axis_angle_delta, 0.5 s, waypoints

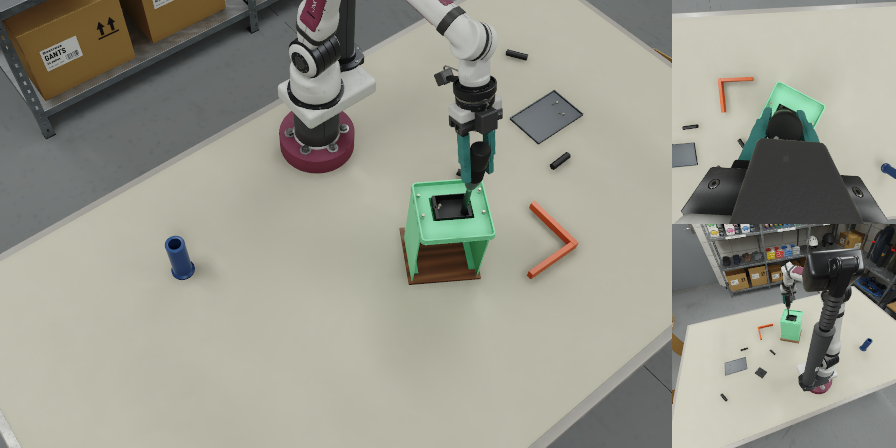R 419 41 1071, 34 -8 -94, -18 -98 2, 35. Camera 899 -643 2135, -43 33 -84, 61 79 0

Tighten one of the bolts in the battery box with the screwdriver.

position: 0.0 0.1 -0.6; rotation: 1.00 -0.03 -0.06 0.7; gripper: 0.0
